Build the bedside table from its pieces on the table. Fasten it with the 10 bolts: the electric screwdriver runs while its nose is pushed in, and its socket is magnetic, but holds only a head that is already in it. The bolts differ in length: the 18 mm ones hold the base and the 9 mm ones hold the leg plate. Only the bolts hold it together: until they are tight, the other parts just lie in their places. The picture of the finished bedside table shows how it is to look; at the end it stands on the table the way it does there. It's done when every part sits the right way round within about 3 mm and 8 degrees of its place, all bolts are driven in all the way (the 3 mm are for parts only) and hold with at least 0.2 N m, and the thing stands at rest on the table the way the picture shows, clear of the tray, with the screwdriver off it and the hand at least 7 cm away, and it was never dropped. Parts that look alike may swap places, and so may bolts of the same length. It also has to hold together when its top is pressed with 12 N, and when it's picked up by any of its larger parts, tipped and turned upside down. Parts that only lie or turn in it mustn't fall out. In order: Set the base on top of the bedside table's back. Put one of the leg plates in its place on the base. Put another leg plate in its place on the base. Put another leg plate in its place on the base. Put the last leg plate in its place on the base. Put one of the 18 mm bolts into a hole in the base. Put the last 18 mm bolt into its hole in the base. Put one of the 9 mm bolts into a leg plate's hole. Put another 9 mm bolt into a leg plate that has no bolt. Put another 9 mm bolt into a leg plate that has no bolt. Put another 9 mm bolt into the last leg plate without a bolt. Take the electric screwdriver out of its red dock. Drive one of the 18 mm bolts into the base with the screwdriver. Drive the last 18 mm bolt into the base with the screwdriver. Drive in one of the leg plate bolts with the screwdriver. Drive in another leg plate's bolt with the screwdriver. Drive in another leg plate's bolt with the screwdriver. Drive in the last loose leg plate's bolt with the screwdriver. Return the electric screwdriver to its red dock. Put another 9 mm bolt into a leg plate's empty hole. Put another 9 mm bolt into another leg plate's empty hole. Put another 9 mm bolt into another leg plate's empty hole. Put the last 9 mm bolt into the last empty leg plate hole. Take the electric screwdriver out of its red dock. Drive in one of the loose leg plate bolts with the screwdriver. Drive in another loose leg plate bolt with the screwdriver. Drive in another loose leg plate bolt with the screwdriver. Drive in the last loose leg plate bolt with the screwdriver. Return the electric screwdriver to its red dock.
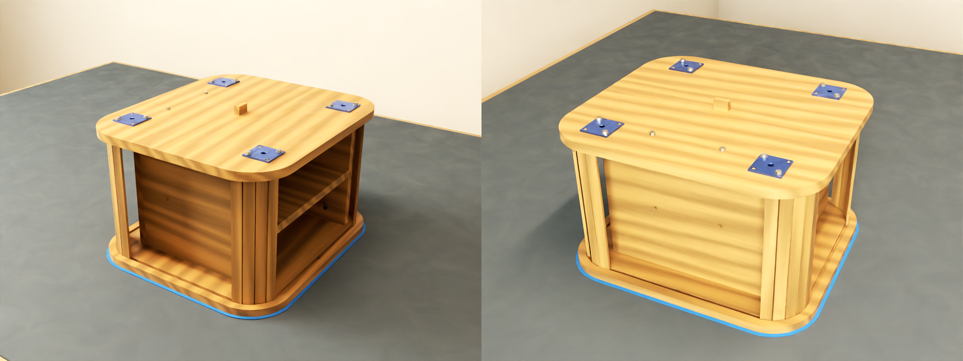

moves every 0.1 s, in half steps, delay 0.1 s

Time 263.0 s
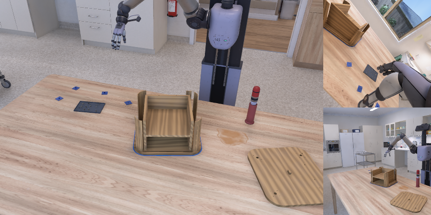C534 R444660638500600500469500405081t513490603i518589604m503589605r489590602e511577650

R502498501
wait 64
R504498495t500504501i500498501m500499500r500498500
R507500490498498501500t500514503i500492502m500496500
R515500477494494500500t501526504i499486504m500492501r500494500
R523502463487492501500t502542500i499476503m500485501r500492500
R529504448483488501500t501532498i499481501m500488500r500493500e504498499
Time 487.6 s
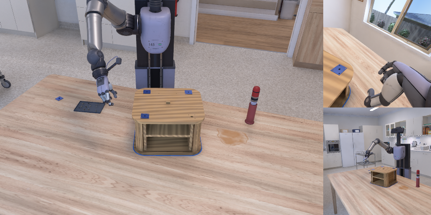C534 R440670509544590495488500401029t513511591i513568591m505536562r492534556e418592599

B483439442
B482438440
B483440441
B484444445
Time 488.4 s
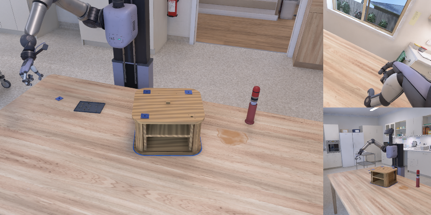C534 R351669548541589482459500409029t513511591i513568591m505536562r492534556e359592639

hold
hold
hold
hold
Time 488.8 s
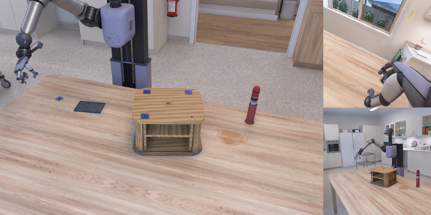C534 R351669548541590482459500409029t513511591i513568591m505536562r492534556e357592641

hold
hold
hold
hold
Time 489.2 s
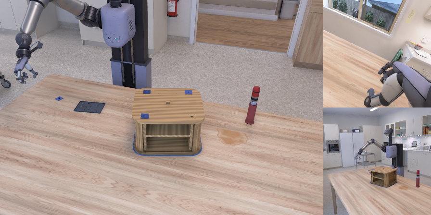C534 R350669549541589482459500409029t513511591i513568591m505536562r492534556e356593641

hold
hold
hold
hold
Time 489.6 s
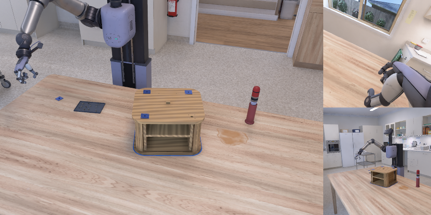C534 R350669549541589482459500409029t513511591i513568591m505536562r492534556e356593641

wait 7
R501500502
R502506509500494500500
R503516519500486500500
R502536538500472500500
R503556555500460500500
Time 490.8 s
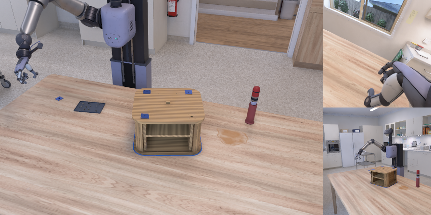C534 R350671550542589483462500407029t513511591i513568591m505536562r492534556e353594643

R502576573500448500500
R503588584500440500500
R504594590500434500500
R504596590500432500500
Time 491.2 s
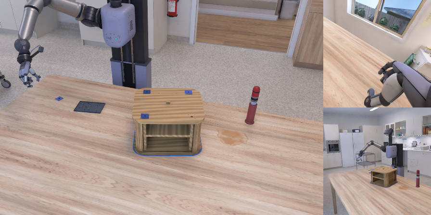C534 R351683562544589496489500401029t513511591i513568591m505536562r492534556e342605649

R502598590500430500500
R500598589500430500500
R500598589501430498500
R502598590501432498500
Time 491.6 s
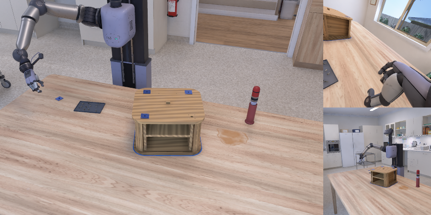C534 R350699576543590512527500404029t513511591i513568591m505536562r492534556e336618651

R501598592501432498500
R501598592500432500500
R502592588500434500500
R504584582500440500500
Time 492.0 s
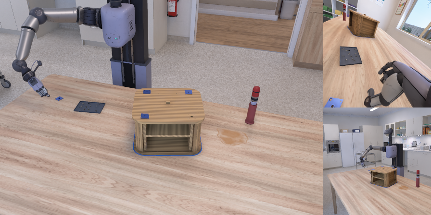C534 R350714591536589527560500420029t513511591i513568591m505536562r492534556e335628649

R505564564500454500500
R504544547500468500500
R503524528500482500500
R503510513500490500500
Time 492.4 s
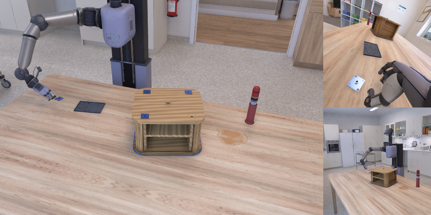C534 R350724601528589535578500437029t513511591i513568591m505536562r492534556e335634647

hold
hold
hold
hold
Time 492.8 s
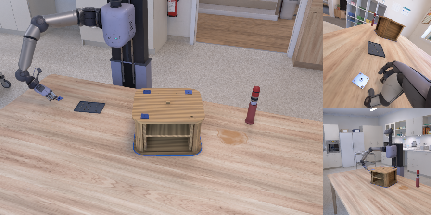C534 R350725602527589536580500440029t513511591i513568591m505536562r492534556e336634647

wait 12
R501500502i500499500
R505502505502500499500
R509508513505500495500t500501500
R515514521510500493500
R517522528513500491500
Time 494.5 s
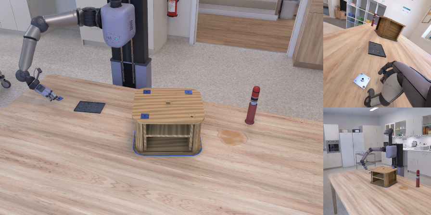C534 R351726603529588538580500440028t513512591i513567591m505536562r492534556e336635646

R518522526513500491500
R513520520
R509514513
R504512507
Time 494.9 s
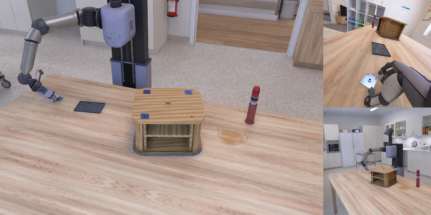C534 R353730607532584543580500440027t513512591i513567591m505536562r492534556e336638646

R503510505
R503510503
hold
hold
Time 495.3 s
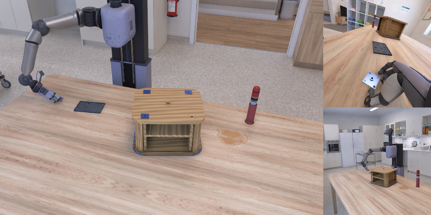C534 R353731608533584543580500440027t513512591i513567591m505536562r492534556e336640645

hold
hold
Rt499500500
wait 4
Rt500503500i501497501
Ri500497500m500500499r500500499
Rt500506499i501495499m500500497r500500497
Rt500506499i500495498
Rm500500497
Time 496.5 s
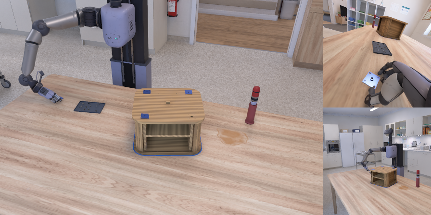C534 R353732608532584543580500440022t514516590i514563591m505537561r492534554e336640645

R502500501t500503500i500497500m500500497r500500498
Rt500503500i500497500r500500498
Rm500500497r500500498
Rt500505499i500496499r500500498
Ri501495499m500500497r500500498
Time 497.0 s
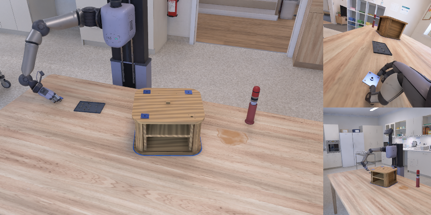C534 R353732608532584543580500440018t514518590i514561590m505537556r492534550e336640645

Rr500500498
Rm500500498r500501498
Rm500501498r500501498
hold
Rr500501499
hold
Rr500501499
R501498502
R501496502
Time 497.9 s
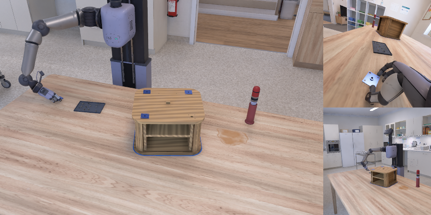C534 R353732607532584543580500440018t514518590i514561591m505538553r492536547e336640645

hold
R502496501499502502500
R502496501497502503500
R502496501
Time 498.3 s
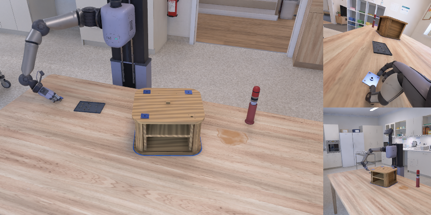C534 R353731608532585542579500439018t514518590i514561591m505538553r492536547e336639646

R502496501495500503500
R502496501495500503500
R502496501492500506500
R502496501492500508500
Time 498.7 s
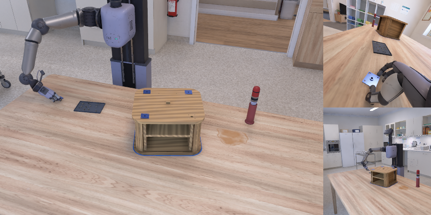C534 R353731608531586540579500439018t514518590i514561591m505538553r492536547e335638647

R504494501490500507500
R503494503487500509500
R503492503481500515500
R505490505473500522500
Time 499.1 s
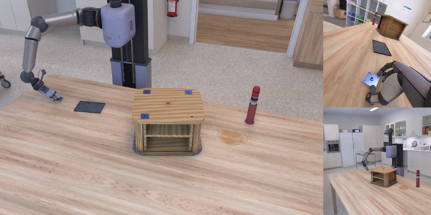C534 R353730608525591532579500439018t514518590i514560591m505538553r492536547e334635650

R505486505468500526500
R507484506463500529500
R509486507460500532500
R510486507458500532500t500506499
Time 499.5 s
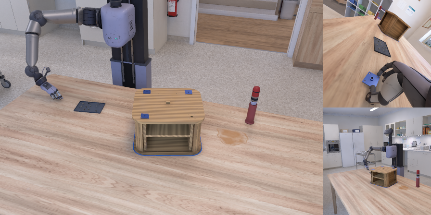C534 R353729608509599513579501439018t514518590i514560591m505538553r492536547e331629659

R510488509458500532500
R510488509458500532500
R511488511459500534500
R512488510459500534500
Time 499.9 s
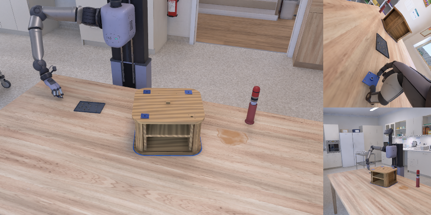C534 R353727609492599491579501439018t513519591i514561591m505538553r492536547e329626670

R511488511459500534500
R511490511458498532500
R511490511458500532500t501505498
R513492512458500532500
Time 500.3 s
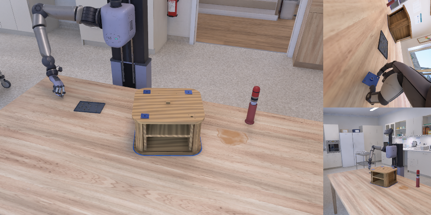C534 R354726610477593471579501439018t514519591i514561591m505538553r492536547e328627680

R514494510458500532500e502546567
R514496510459500534500i500494498
R512498510459500534500
R509500511459500534500
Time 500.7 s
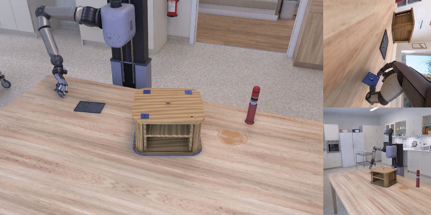C534 R355725611461579452579501439018t514519591i514560591m505538553r492536547e328634689

R509500513459500534500
R511500511458500532500
R513502512458500530500
R516502511463500527500t500504499i501496499
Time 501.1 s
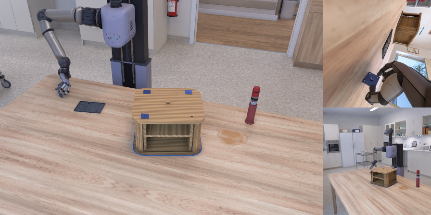C534 R356724612449558436579502438018t514518591i514560591m505538553r492536547e328638687

R519504514477500516500t500501500i500499500
R518506516493500504500t500499500i500501500
R516508517511500491500t500498500i500502500
R514508516524500482500
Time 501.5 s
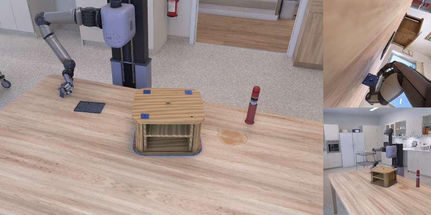C534 R358725615447552433579501438020t514517591i514561591m505538553r492536547e328640681

R511508513532500474500i500501500m500500501r500499501
R510508509537500471500
R509508507540500468500e507494556
R509506505540500468500
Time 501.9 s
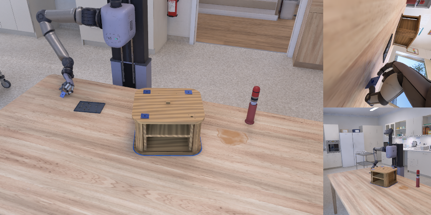C534 R359727617454569444579502438021t514517591i514562591m505538554r492535548e328638689

R510504503538498467500
R508504500535498470500
R506502500527500477500
R502502499519500483500m500499502r500500502
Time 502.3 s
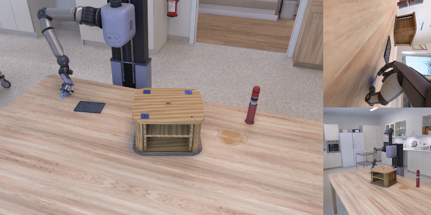C534 R361729618467585458579501439021t514517591i514562591m505538554r492535548e328635689

Rm500499504r500499504
R500498500505500495500m500500505r500499505
R502498501m500500505r500499505
Rm500500505r500500504
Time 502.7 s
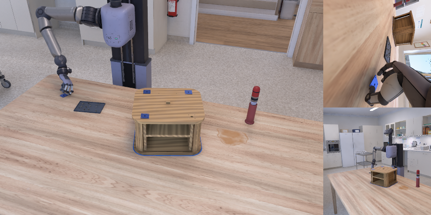C534 R361729618471588463579500439020t514517591i514562591m505537559r492534553e328633688

R502500499
hold
hold
hold
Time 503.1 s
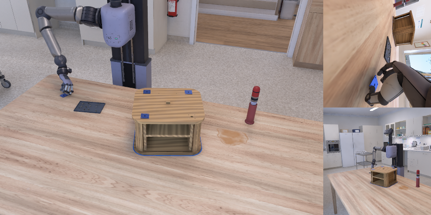C534 R361729618471588463579501439020t514517591i514562591m505537562r492534555e328633688

hold
Rt499494500i499506500
hold
Rt499495500
hold
R502494499
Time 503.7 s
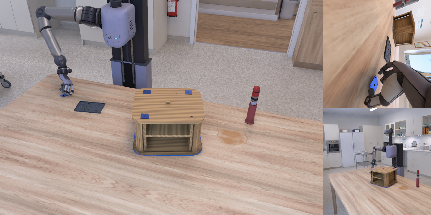C534 R361729618471588463579501439028t513511591i513568591m505537562r492534555e328633688

R501486498502500499500
R498480493512500493500
R491480487526500480500
R485484481542500468500
